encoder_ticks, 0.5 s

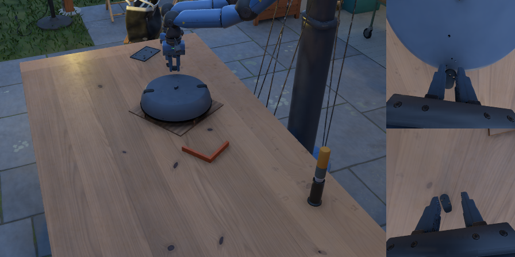R joints 27 10 74 11 -88 34, 456 -359 827, 3 19 -98, 88 47 12, 40. L joints -38 37 45 0 -82 -71, 521 -124 895, 0 1 -100, 95 -32 0, 21. Torso joints 802. Base. Camera 1086 1561 1855, -29 -75 -59, -93 37 -1
2351,2166,2886,2170,1049,2435,40,1620,2467,2564,2047,1111,1240,21,802,0,0,2048

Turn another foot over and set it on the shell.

2336,2202,2804,2048,1138,2389,40,1620,2466,2567,2048,1112,1240,11,802,0,0,2048
